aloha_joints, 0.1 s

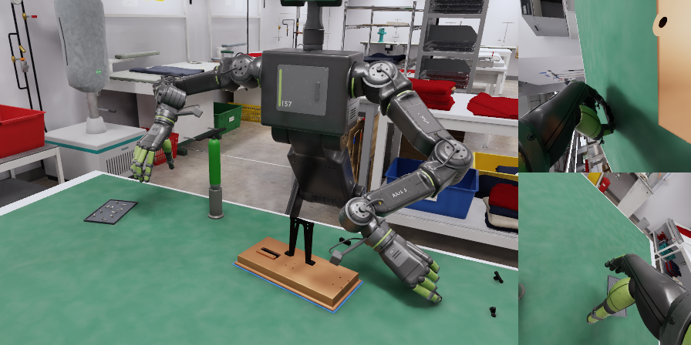R joints 20 74 -26 131 48 -70 50, 411 -309 137, 0 0 -100, 100 0 0, 96, tips 15 -12 123, 21 106 124, 4 106 125, -13 107 122, -28 104 102. L joints 46 47 -69 87 13 -108 59, 440 449 12, -48 57 -67, -77 -64 0, 21, tips 15 -21 124, 15 -72 126, 6 -44 67, -9 -40 59, -21 -40 54. Torso joints 391. Base. Camera 1268 457 562, -83 -43 -36, -46 89 1
[0.805, 0.817, -1.201, 1.511, 0.221, -1.886, 1.023, 0.22, 0.015, -0.021, 0.124, 0.015, -0.072, 0.126, 0.006, -0.044, 0.067, -0.009, -0.040, 0.059, -0.021, -0.040, 0.054, 0.350, 1.299, -0.450, 2.287, 0.840, -1.229, 0.869, 1.00, 0.015, -0.012, 0.123, 0.021, 0.106, 0.124, 0.004, 0.106, 0.125, -0.013, 0.107, 0.122, -0.028, 0.104, 0.102, 0.391, 0.000, 0.000, 0.000]

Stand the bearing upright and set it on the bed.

[0.808, 0.825, -1.192, 1.525, 0.226, -1.893, 1.024, 0.07, 0.016, -0.034, 0.122, 0.017, -0.059, 0.123, 0.006, -0.044, 0.064, -0.009, -0.040, 0.058, -0.021, -0.041, 0.053, 0.350, 1.299, -0.450, 2.287, 0.840, -1.230, 0.869, 1.00, 0.015, -0.012, 0.123, 0.021, 0.106, 0.124, 0.004, 0.106, 0.125, -0.013, 0.107, 0.122, -0.028, 0.104, 0.102, 0.391, 0.000, 0.000, 0.000]
